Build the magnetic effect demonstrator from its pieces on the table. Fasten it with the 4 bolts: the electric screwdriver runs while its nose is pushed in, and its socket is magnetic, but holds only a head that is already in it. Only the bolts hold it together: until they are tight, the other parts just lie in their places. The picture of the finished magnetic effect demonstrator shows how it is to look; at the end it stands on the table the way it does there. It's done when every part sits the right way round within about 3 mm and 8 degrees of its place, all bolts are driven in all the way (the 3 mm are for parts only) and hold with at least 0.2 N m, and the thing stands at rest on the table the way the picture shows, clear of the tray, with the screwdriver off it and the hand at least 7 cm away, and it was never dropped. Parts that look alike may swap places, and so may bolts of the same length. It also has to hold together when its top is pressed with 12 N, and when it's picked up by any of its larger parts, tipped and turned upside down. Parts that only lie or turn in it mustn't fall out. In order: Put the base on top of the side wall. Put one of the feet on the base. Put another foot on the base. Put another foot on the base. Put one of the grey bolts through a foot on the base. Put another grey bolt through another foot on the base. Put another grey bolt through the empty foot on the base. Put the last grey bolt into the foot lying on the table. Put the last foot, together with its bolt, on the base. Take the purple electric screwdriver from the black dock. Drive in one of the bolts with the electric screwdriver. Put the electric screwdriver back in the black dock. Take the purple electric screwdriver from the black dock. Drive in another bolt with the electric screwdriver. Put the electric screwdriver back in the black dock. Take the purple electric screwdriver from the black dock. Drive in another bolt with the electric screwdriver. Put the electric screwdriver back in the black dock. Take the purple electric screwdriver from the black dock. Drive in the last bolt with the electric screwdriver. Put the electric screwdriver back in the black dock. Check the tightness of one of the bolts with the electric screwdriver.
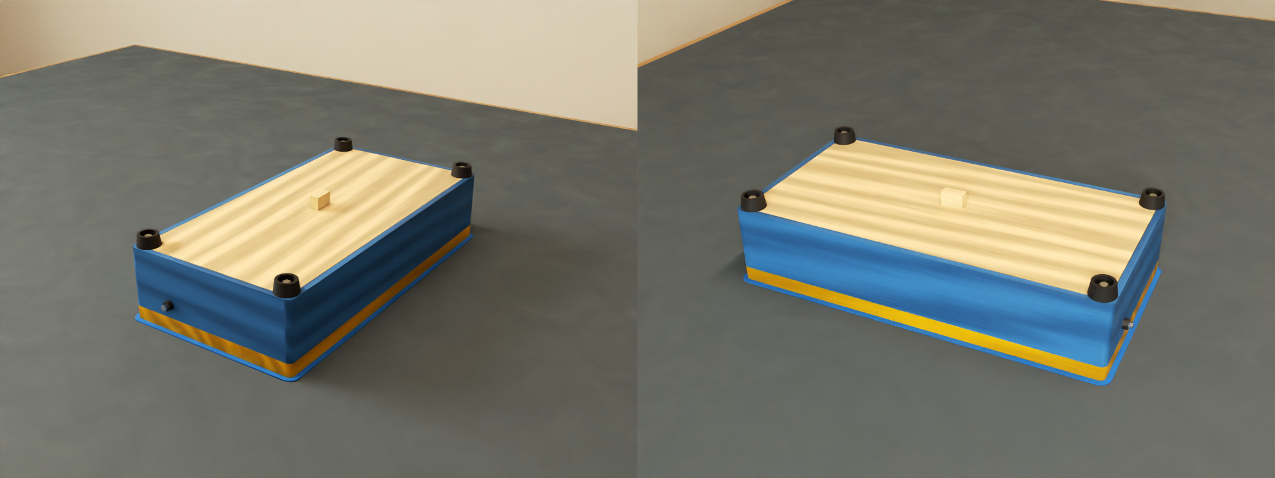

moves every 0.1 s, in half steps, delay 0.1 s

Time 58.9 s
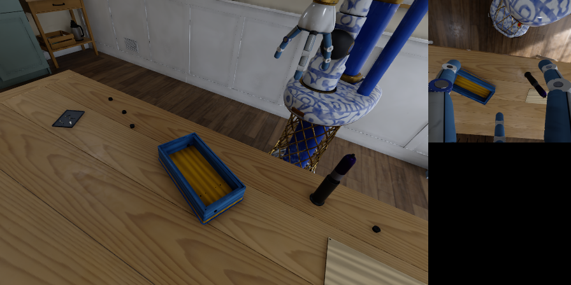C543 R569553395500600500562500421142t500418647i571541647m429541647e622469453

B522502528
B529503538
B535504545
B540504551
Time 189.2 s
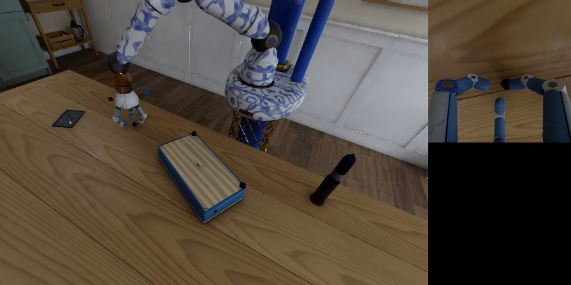C543 R426640422500600500527500404036t500474633i523513633m478513633e481518438

R503496492
hold
hold
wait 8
R500498500
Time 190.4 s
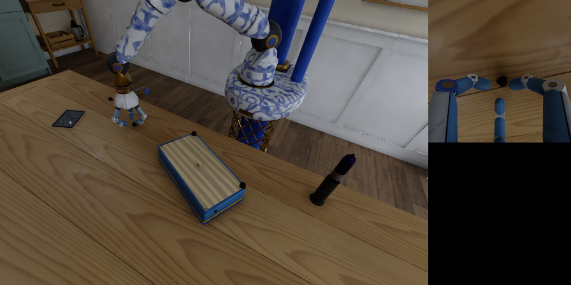C543 R427639421500600500527500404036t500474633i523513633m478513633e481518437

hold
hold
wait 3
R502500500500494500500
R506500503500482500500
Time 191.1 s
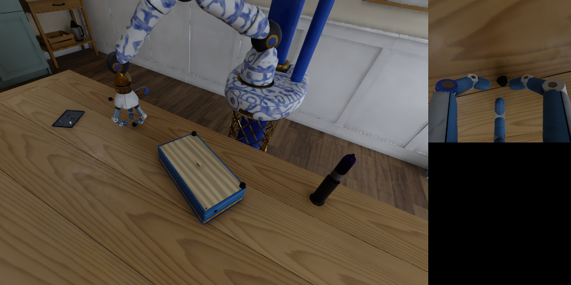C543 R427639421500600500528500404036t500474633i523513633m478513633e481517437

R510498505500470500500
R512498505500464500500
R511502507500466500500
R510506505500470500500
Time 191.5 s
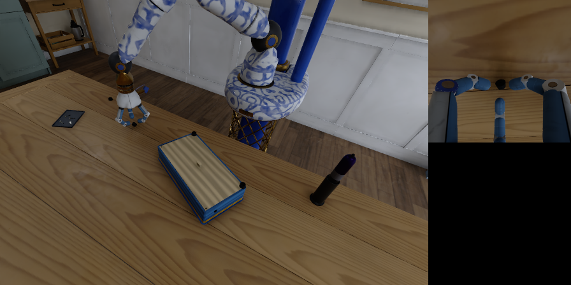C543 R429639422500600500550500414036t500474633i523513633m478513633e481516440

R506510505500478500500
R504518502
R502518504
R503512508
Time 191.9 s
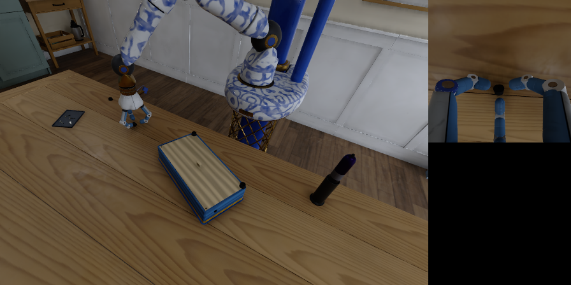C543 R430643423500600500559500419036t500474633i523513633m478513633e480518441

R505502513
R507496513
R505492513
R505494515
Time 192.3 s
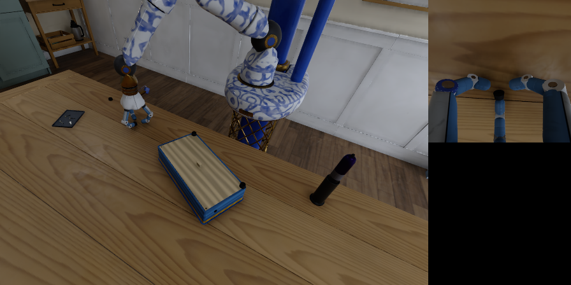C543 R431642426500600500558500419036t500474633i523513633m478513633e481516443

R503492510t500505500i496498500m504497500
R498486502t500503499i497498499m503498499
R495480493t500505498i494497497m505497497
R493480487t500504498i495497497m505497497
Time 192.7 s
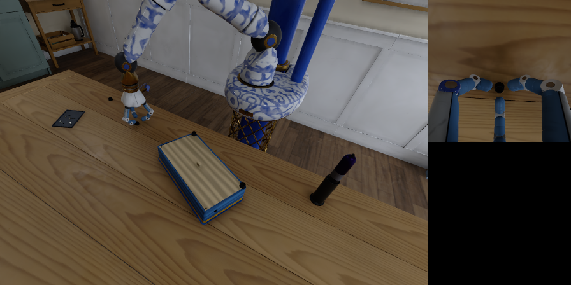C543 R431640426500600500558500419029t500478632i519511632m481511632e481515443

R495484487
hold
Rt500502500i498499500m502499500
Rt500498502i502501503m497501503
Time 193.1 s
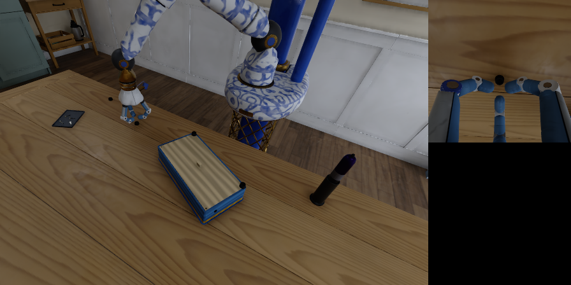C543 R430638425500600500558500419020t500482631i515509630m485509630e482514443

Rm497502503
hold
hold
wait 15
R500510500
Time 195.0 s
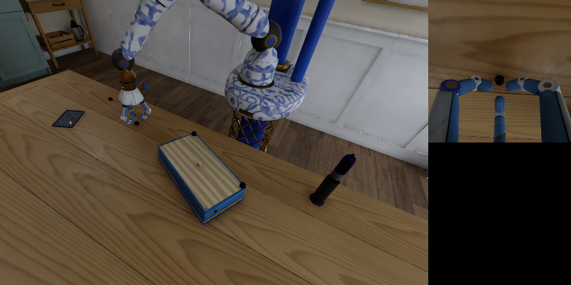C543 R430638425500600500558500419026t500479633i518510633m482511633e482514443

R502520500
R502522502
R500520502
R500516502
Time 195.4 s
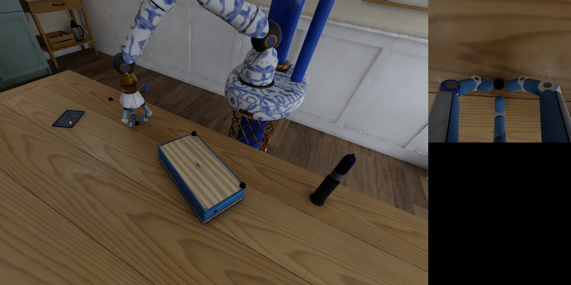C543 R430642425500600500558500419026t500479633i518510633m482511633e480517443

R500512500
R502510500
R502508500
R500504500
